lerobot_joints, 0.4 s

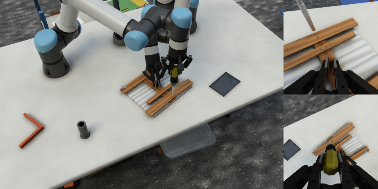R joints 34 24 79 104 91 55, 536 53 219, 1 -1 -100, -36 -93 0, 33. L joints 41 27 132 192 108 -154, 428 21 42, 60 -11 -79, -17 -98 0, 11. Camera 1210 -422 1073, -56 26 -78, 43 90 -1
{"right_j1.pos": 33.6, "right_j2.pos": 24.4, "right_j3.pos": 79.0, "right_j4.pos": 103.7, "right_j5.pos": 91.0, "right_j6.pos": 54.9, "right_grip.pos": 39, "left_j1.pos": 41.2, "left_j2.pos": 26.6, "left_j3.pos": 132.4, "left_j4.pos": 192.1, "left_j5.pos": 108.5, "left_j6.pos": -154.3, "left_grip.pos": 13}

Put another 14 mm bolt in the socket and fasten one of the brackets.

{"right_j1.pos": 33.6, "right_j2.pos": 24.3, "right_j3.pos": 78.4, "right_j4.pos": 102.9, "right_j5.pos": 91.0, "right_j6.pos": 54.9, "right_grip.pos": 26, "left_j1.pos": 41.2, "left_j2.pos": 26.6, "left_j3.pos": 132.4, "left_j4.pos": 191.9, "left_j5.pos": 108.4, "left_j6.pos": -154.3, "left_grip.pos": 13}
